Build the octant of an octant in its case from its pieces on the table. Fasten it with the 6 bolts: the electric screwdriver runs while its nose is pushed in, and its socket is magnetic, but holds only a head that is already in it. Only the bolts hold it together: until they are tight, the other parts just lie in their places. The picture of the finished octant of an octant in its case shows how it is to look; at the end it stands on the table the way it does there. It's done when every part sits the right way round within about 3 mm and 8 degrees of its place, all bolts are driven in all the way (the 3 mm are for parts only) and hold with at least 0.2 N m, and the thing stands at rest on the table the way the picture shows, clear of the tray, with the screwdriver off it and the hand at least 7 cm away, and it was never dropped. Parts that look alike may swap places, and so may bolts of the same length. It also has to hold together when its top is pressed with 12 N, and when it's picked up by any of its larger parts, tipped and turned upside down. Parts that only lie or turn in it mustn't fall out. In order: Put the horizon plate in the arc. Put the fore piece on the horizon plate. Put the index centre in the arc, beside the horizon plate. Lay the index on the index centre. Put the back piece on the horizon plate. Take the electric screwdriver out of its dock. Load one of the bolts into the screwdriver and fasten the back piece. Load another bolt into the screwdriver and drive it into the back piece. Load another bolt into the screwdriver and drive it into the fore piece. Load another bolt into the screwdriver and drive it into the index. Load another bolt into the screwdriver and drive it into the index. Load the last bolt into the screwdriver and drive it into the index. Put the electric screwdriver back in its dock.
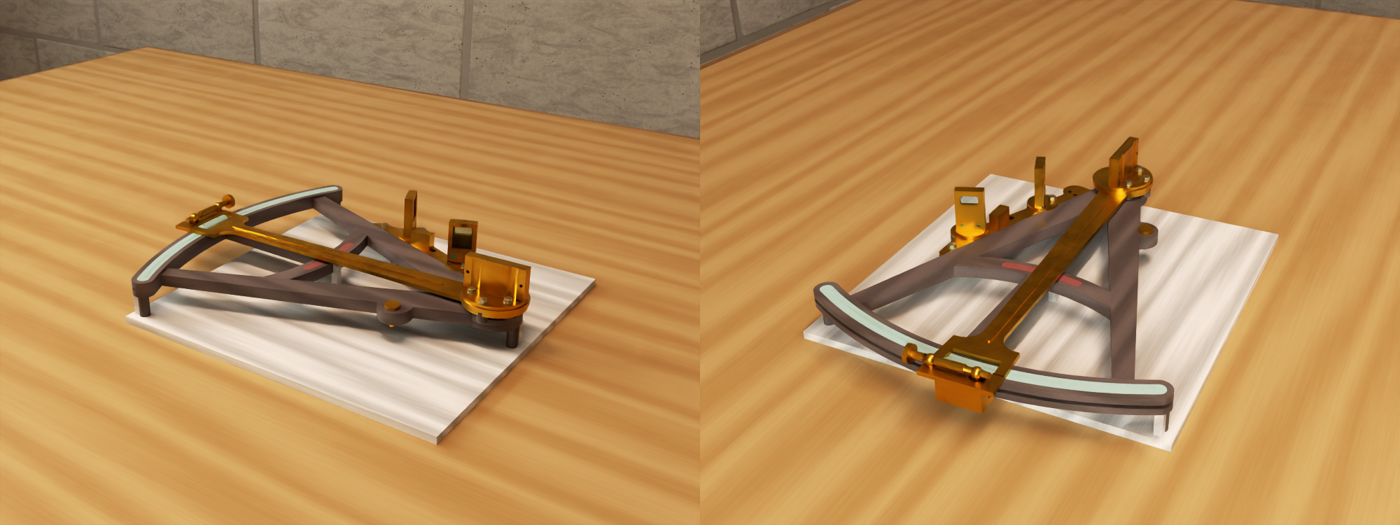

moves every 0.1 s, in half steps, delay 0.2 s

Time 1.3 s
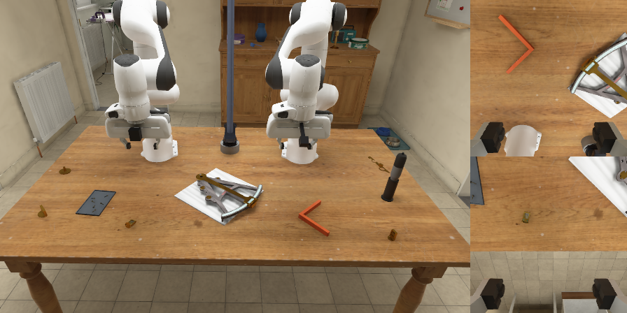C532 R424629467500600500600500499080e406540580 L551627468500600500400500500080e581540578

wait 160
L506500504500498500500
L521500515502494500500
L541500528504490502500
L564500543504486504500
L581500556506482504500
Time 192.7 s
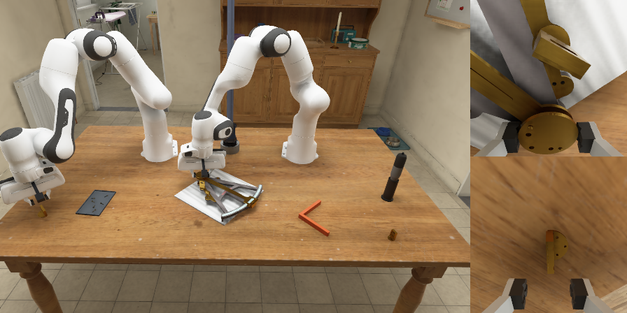C532 R316691471500600500425500433039e364562542 L464695521493600498402493479049e532561563

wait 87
L500500500500500500514
L500500500500500500510
hold
hold
L502494500
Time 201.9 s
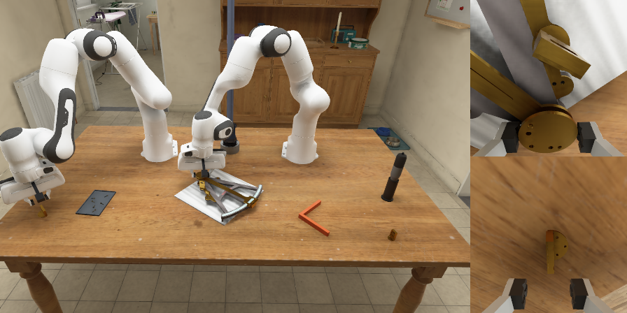C532 R316691471500600500425500433039e364562542 L464695521493600498402492479057e533561563

L502484500
L500472502
L502464502
L502462498
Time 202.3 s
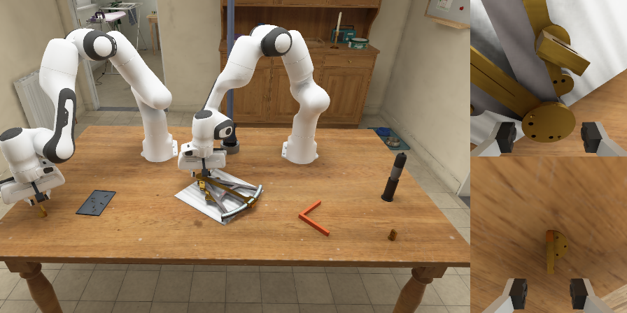C532 R316691471500600500425500433039e364562542 L464694521492600498402492479059e534560564

L502472498
L502484500
hold
hold
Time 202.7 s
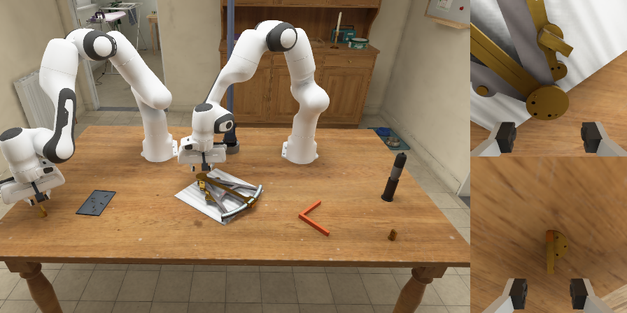C532 R316691471500600500425500433039e364562542 L465687521492600498402492479059e538556565

hold
L500500500
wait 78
R500508500500498500490
R500522498500496500500
R500540496500496500484
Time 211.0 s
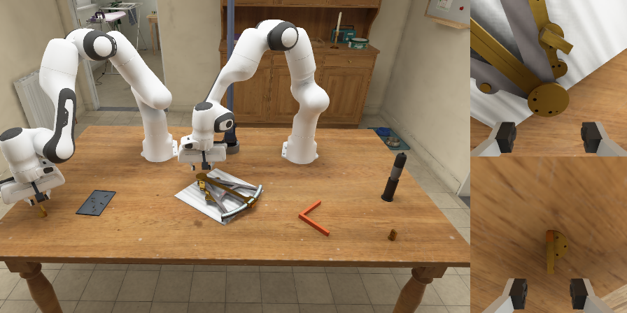C532 R316691471500600500425500433039e364562542 L465686521493600498402492479059e539556565

R500550496
R502550500
R500538500
R498522500
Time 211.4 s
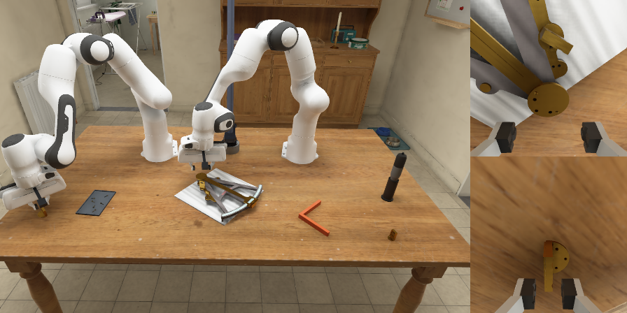C532 R316698470500600500427500432023e362566539 L465686521493600498402492479059e539556565

hold
hold
hold
hold
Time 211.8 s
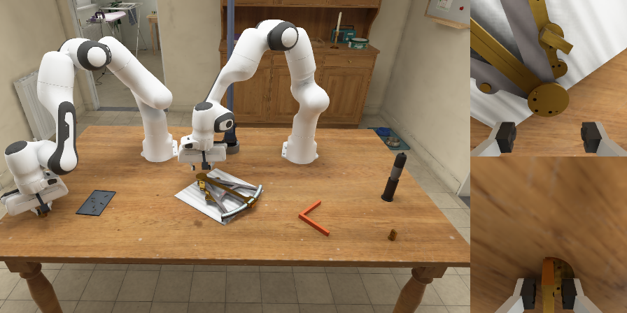C532 R316704471500600500427500432023e360569537 L465686521493600498402492479059e539556565

hold
R500500500500498500484
hold
hold
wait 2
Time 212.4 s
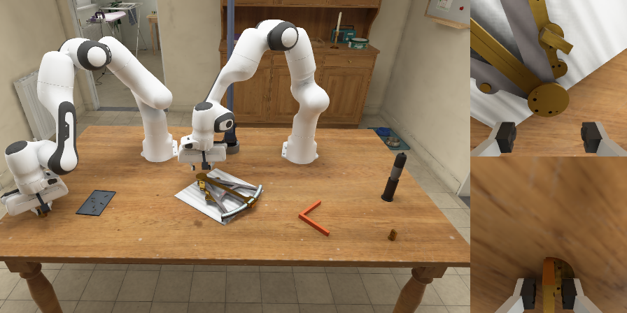C532 R316704471500600500428500431020e360569537 L465686521493600498402492479059e539556565

hold
R500500500500500500497
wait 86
R502486498 L504484498500502500500
R502464498 L510462496500506500503
R518444499500488500500 L535456486500518500500
R548440508500472500500 L569472471500534500495
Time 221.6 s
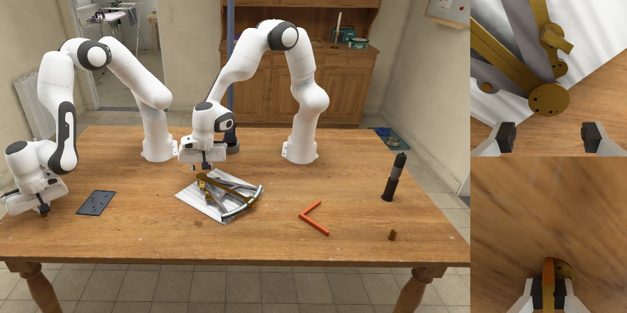C532 R316703471500600500428500431008e360569537 L465685521493600498402493480059e539555566

R578454512500456500500 L592490458498544500500
R593474513500446500500 L598498457498548498493
R601490513500440500500 L598502459498548498500
R604492511500440500500 L598500457498548498500
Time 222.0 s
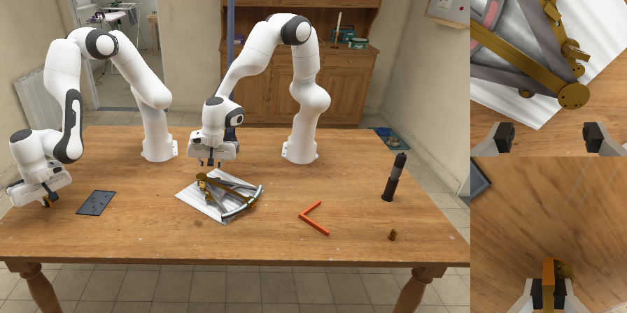C532 R325692472500600500442499419008e367560543 L478678515492600499400492502061e550549564

R602492511502440500500 L598498457498546498500
R602492511502440498500 L598498453500546498500
R601492513500440498500 L598498453500548498500
R601492513500442498500 L598500457498548498496
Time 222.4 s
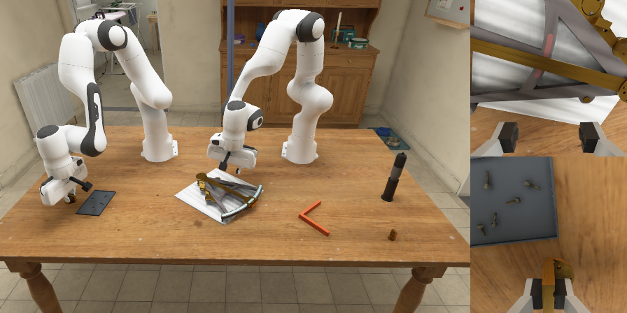C532 R347690474499600499482499402008e375554546 L498678506492600500407493537055e560546562

R602494511500442500500 L598500459498548498500
R600492511502440500500 L600502457498548498495
R599492513502440500500e525488511 L598502453498548500500
R600492511500440498500 L598502453498546498500
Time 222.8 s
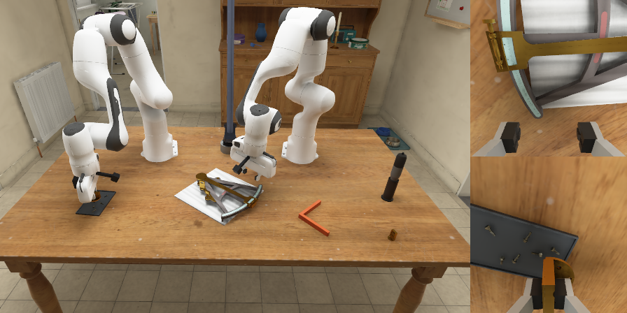C532 R368688477500600499526499403008e383550549 L519678497493600502427494568051e568544561

R597494515500442498500 L598502453498546498500
R599492517500440500500 L598502455498548498500
R599492519500440500500 L598502457498548500500
R597494521500440498500 L596500459496548500496
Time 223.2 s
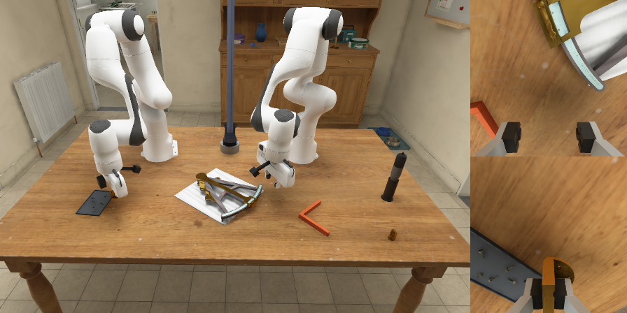C532 R389687479500600500565500424008e389547551 L540678487494600503456495589050e573544559

R595494527502442498500 L598502459496546498500
R597494531502442500500 L598504459498546498500
R596492535500440500500 L598502459498548498500
R592492541500440500500 L598500459498548498500
